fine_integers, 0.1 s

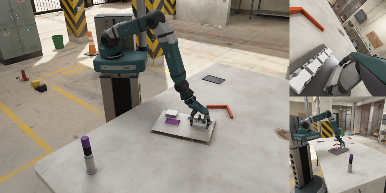R 343 509 40, 15 -6 -99, 30 95 -1, 46, tips 14 5 124, 15 88 126, 6 45 63. Base. Camera 1451 352 815, -87 -10 -48, -10 99 -4
34260,50897,3958,4520,29497,-517,4613,1395,506,12441,1487,8764,12561,627,4474,6292,0,0,0

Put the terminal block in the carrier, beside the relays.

34064,50886,3939,4531,29482,-543,3060,1501,1293,12477,1581,8284,12601,628,4476,6283,30,0,1
